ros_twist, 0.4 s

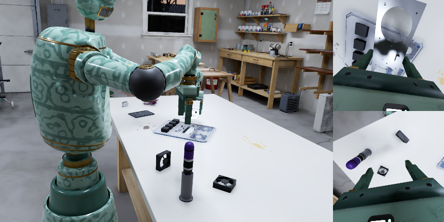R 413 -271 251, 0 1 -100, 1 100 1, 90. L 612 275 102, 0 0 -100, 90 -44 0, 82. Base. Camera 150 -1215 557, 20 94 -28, 98 -19 4

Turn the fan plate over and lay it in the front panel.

right_twist: {linear: {x: 0.000, y: 0.000, z: 0.000}, angular: {x: 0.00, y: 0.00, z: 0.00}}
right_gripper: {position: 0.090}
left_twist: {linear: {x: 0.000, y: 0.000, z: 0.000}, angular: {x: 0.00, y: 0.00, z: 0.00}}
left_gripper: {position: 0.072}
cmd_vel: {linear: {x: 0.000, y: 0.000}, angular: {z: -0.325}}
